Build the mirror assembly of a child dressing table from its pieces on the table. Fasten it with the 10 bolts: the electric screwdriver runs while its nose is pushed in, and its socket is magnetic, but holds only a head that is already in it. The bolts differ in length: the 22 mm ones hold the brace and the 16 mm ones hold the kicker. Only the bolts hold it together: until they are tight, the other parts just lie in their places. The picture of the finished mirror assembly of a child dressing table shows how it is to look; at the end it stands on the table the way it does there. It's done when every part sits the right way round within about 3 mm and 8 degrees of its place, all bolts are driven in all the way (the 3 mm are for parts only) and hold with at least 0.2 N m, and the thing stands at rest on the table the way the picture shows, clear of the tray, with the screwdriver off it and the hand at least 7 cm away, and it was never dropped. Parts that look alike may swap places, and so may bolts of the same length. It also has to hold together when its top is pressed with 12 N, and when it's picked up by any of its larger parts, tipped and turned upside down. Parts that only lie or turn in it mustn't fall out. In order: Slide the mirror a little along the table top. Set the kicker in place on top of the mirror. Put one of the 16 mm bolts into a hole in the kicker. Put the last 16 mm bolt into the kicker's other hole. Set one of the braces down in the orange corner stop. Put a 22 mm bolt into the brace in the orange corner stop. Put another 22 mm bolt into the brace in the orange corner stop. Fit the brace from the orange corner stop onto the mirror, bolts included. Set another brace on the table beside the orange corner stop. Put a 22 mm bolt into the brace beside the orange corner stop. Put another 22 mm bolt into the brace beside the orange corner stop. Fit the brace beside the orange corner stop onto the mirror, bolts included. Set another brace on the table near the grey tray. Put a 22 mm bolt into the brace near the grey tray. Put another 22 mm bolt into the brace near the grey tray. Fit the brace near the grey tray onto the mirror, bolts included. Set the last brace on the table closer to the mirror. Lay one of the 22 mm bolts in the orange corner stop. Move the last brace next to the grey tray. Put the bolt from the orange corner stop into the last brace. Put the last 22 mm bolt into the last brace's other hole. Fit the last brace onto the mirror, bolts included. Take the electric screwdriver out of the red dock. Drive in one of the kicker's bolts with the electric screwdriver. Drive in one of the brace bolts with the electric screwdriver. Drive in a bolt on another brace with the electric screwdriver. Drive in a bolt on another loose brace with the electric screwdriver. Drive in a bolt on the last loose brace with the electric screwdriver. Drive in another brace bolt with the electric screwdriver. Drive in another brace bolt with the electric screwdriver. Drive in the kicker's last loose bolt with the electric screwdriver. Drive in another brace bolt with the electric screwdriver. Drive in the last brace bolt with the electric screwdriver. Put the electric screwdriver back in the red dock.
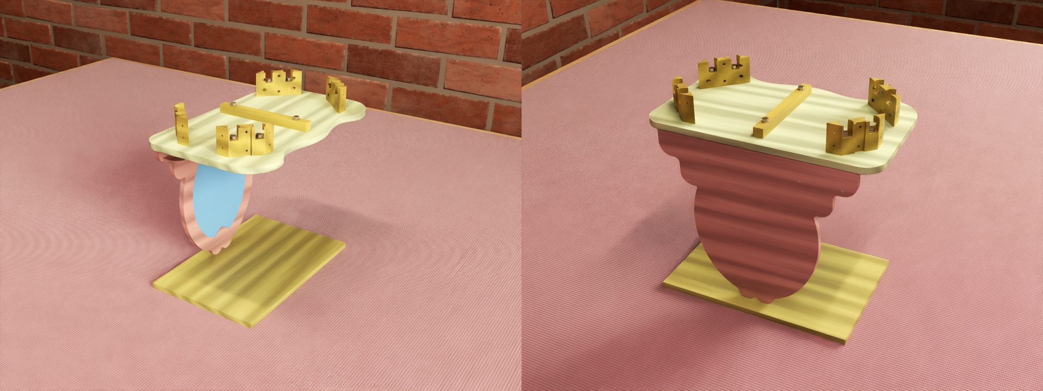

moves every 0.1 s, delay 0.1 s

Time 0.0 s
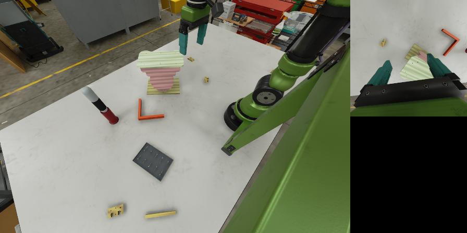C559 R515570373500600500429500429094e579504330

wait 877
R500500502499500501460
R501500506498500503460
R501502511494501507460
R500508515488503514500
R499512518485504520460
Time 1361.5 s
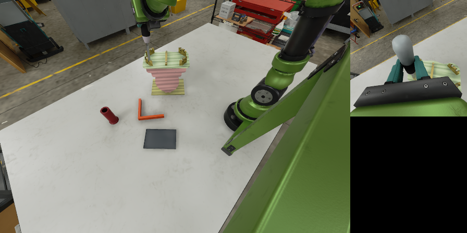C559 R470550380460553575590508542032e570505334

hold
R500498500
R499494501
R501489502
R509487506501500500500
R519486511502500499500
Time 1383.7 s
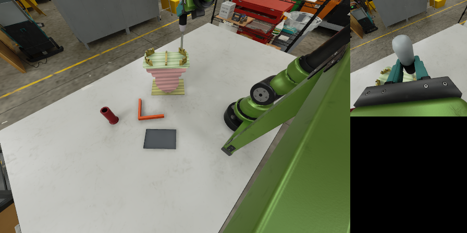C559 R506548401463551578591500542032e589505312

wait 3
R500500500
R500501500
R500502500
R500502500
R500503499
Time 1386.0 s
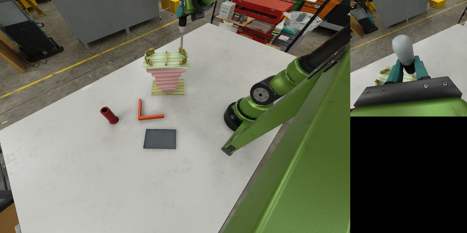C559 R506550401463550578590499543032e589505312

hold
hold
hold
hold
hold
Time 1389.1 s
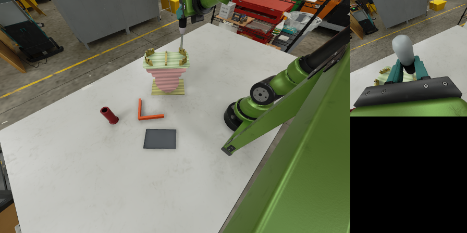C559 R506551400463548580590499543032e589506311

hold
hold
hold
hold
R499509498
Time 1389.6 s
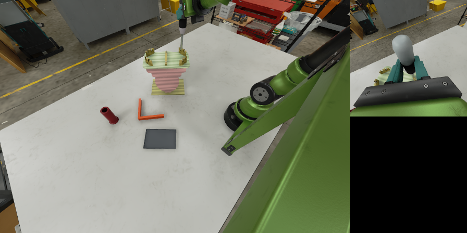C559 R506551400463548580590499543032e589506310

hold
hold
hold
hold
hold
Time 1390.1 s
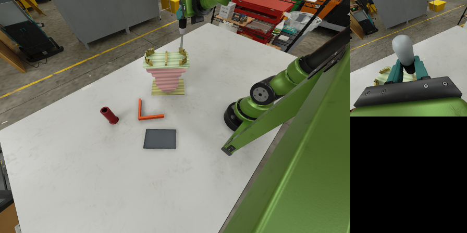C559 R506551400463548580590498543032e589506310

hold
hold
hold
R500509498
hold
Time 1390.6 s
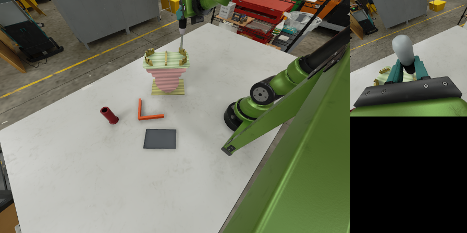C559 R506551400463548580590498543032e589506310

hold
R500509499
hold
hold
R499509499
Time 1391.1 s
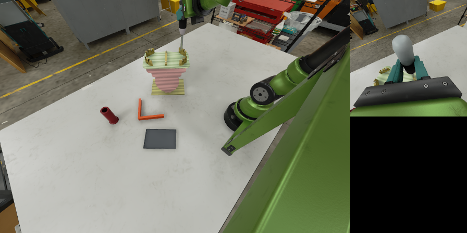C559 R506551400463548580590499543032e589506310

hold
R500509498
hold
hold
hold
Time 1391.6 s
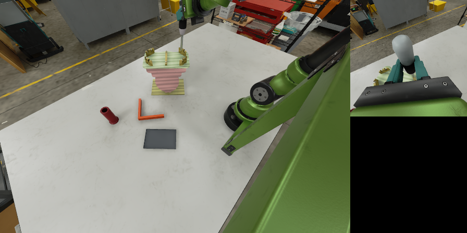C559 R506551400463548580590499543032e589506310

hold
hold
hold
hold
hold
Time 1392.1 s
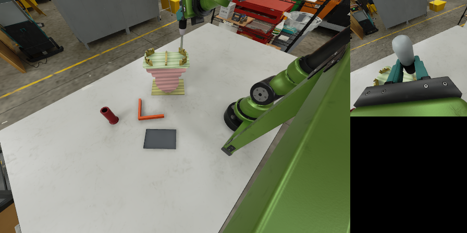C559 R506551400463548580590498543032e589506310

hold
hold
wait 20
R498507499497500499500
R493503497500500495500
R489499495503500491500
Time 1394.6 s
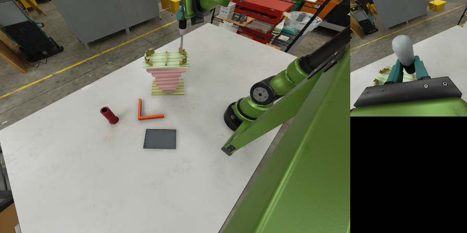C559 R506551400464548580590498543032e588506310

R488500493505500491500
R490502491507500492500
R491503491507500492500
R492502493505500494500
R495501496503500496500
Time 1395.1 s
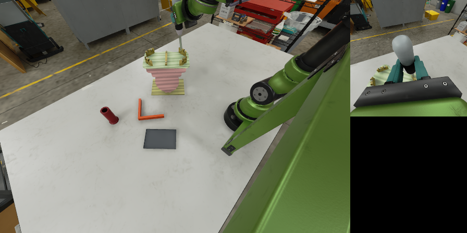C559 R500551396471544585589479541032e584505315

R498501499
R500500501499499500500
R501499502498499501500
R502498502498499502500
R503497503497500503500
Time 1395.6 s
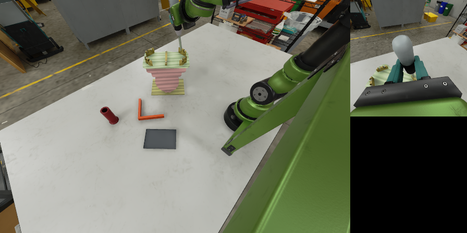C559 R499551396472544586588477541032e584504316

R503497503497500503500
R503496503498500503500
R503496503499500503500
R503497503498500503500
R502498503498500502500
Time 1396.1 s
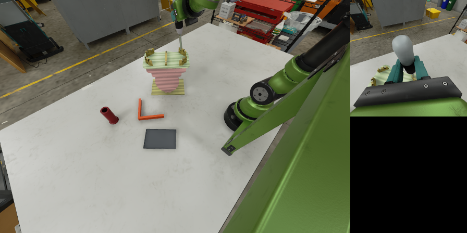C559 R501550397470546583589483542032e585505314

R502498503499500502500
R503499503499500503500
R503499503498500503500
R503498503498500503500
R503496503498500503500
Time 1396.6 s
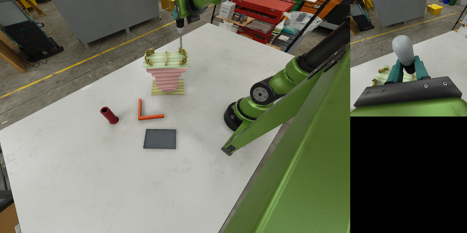C559 R503550399468548581590489542032e586505313

R502497502499500503500
hold
hold
hold
hold
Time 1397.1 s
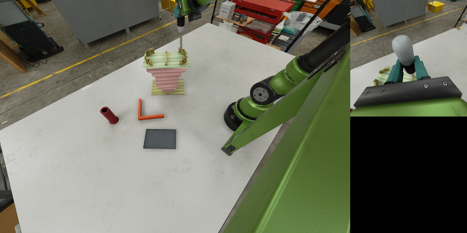C559 R503549400466549580590493542032e587505313

hold
hold
hold
hold
hold
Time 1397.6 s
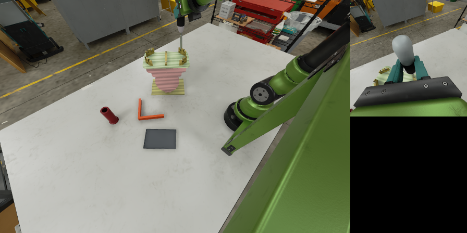C559 R503549400466549580590493542032e587505313

hold
hold
hold
hold
hold
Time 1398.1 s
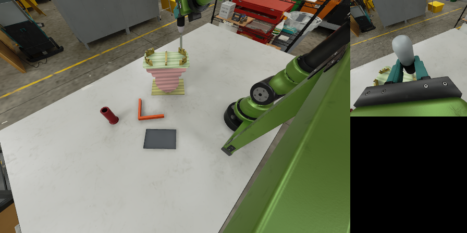C559 R503549400466549580590493542032e587505313

hold
hold
hold
hold
hold
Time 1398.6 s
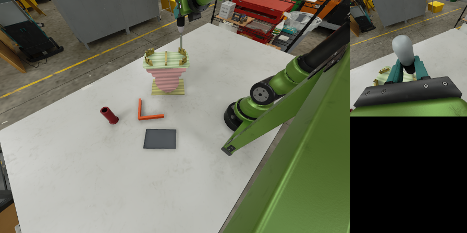C559 R503549400466549580590493542032e587505313

hold
hold
hold
hold
hold
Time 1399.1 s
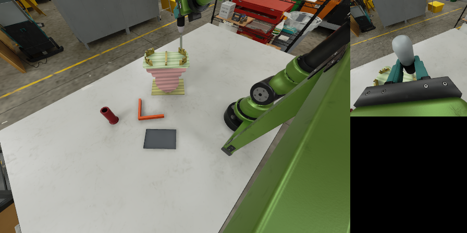C559 R503549400466549580590493542032e587505313

hold
hold
hold
hold
hold
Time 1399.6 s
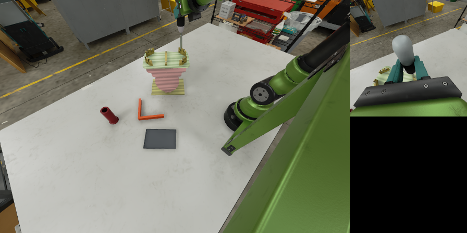C559 R503549400466549580590493542032e587505313

hold
R500498500
R501493499
R503488498500500501500
R509484498498500502500
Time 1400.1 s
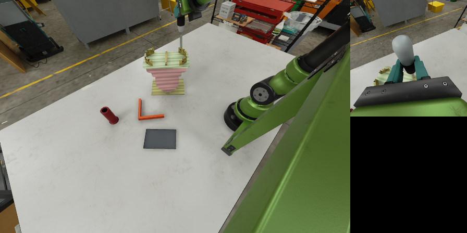C559 R504548400466549580590493542032e587505312

R515485498497500503500
R517492497497500503500
R515501498497500502500
R510506499
R504507499499500501500
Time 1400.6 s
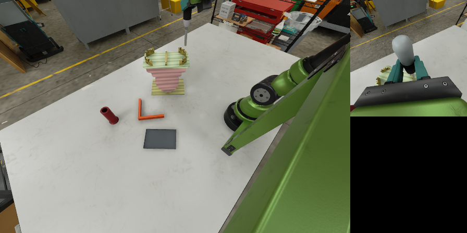C559 R510544398464551578590499543032e594507308

hold
hold
R500499500
hold
hold
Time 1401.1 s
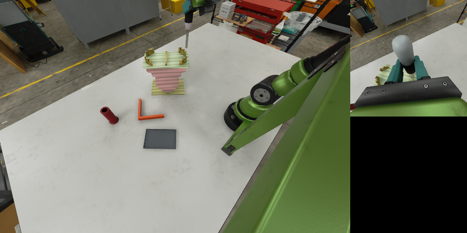C559 R511546398464552577590500543032e594507307

hold
hold
hold
hold
hold
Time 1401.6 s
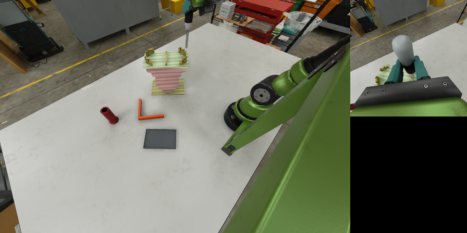C559 R511546398464552577590500543032e594507307

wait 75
R498500499
R495502498
R494503498
R497502499
R499501499
R500502500
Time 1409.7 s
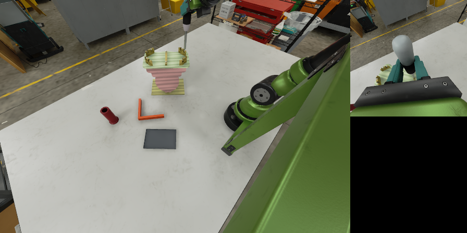C559 R510547398464552577590500543032e593507308

R500503500
R500503500
R500502500
hold
hold
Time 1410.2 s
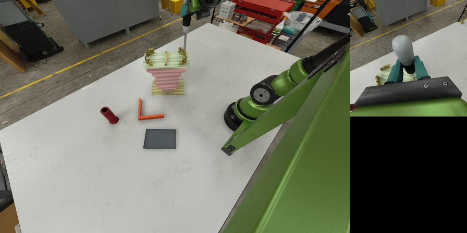C559 R509548398463552577590500543032e593507308

R500500500
hold
hold
hold
hold
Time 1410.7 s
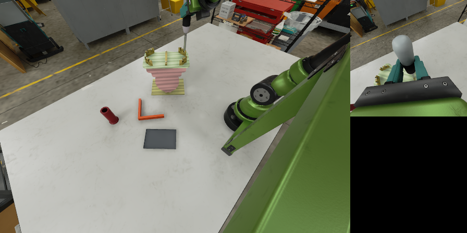C559 R509548398463552577590500543032e593507308

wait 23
R501502500
R501504500
R501506500
R501507499
R501507499
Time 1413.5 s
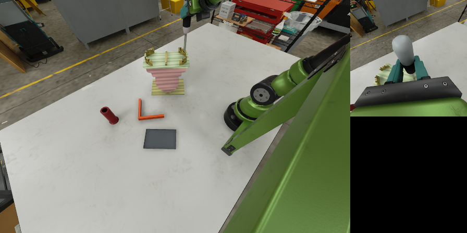C559 R510549398463551578590500543032e593507308

R501507500
hold
R501506500
hold
hold
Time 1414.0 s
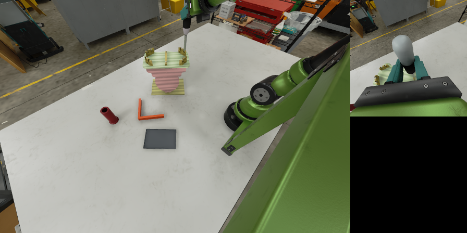C559 R510550397463551578590500543032e593507307

R500506500
hold
R500506499
hold
R500507499
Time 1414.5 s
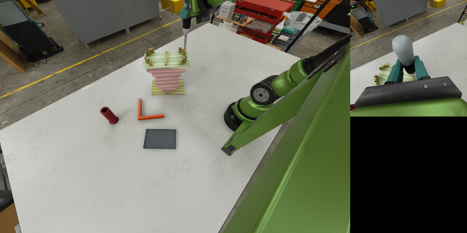C559 R510550397463550578590500543032e592507307

hold
R500507499e496500499
R500507499
hold
R500507499
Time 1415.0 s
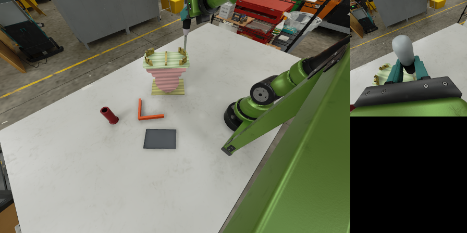C559 R510550397463550578590499543032e592507306

R500507499
R500508499
hold
R499508499
hold
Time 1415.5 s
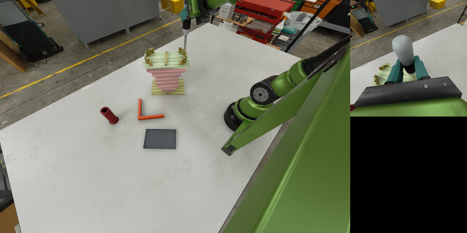C559 R510551397463550579590499543032e592507306

hold
R500508499
hold
R500508499
R500508499
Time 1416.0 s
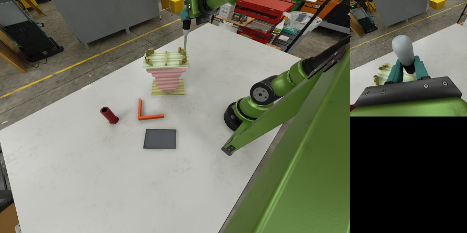C559 R510551397464550579590499543032e592507305

hold
R500509499
hold
R500509498
hold
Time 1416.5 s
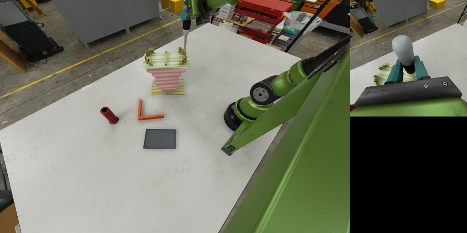C559 R510551397463550579590499543032e592507305

hold
hold
R500509500
hold
hold
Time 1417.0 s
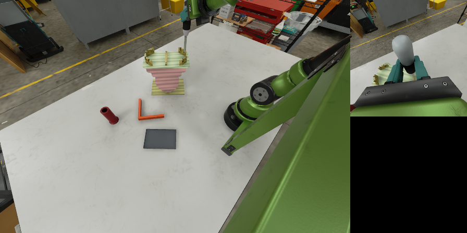C559 R510551397463550579590499543032e592507305

hold
hold
R499508499
hold
hold
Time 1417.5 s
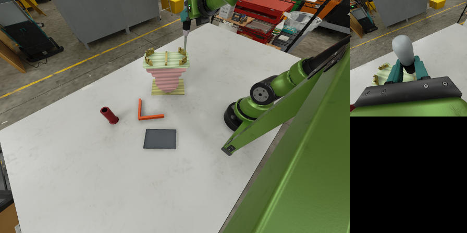C559 R510551397464550579590499543032e591507305

R500508499
hold
hold
hold
hold
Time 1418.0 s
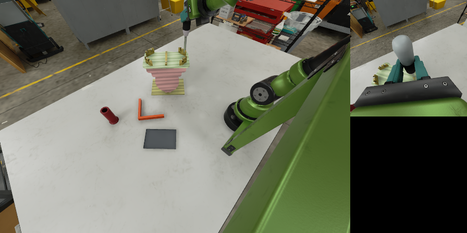C559 R510552397463550579590499543032e591507305

hold
hold
hold
hold
hold
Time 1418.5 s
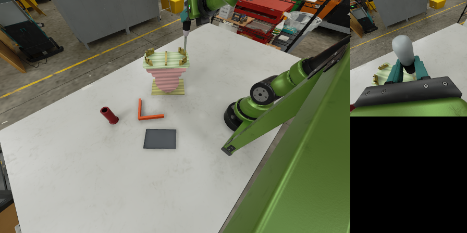C559 R510552397463550579590499543032e591507305

hold
hold
hold
hold
hold
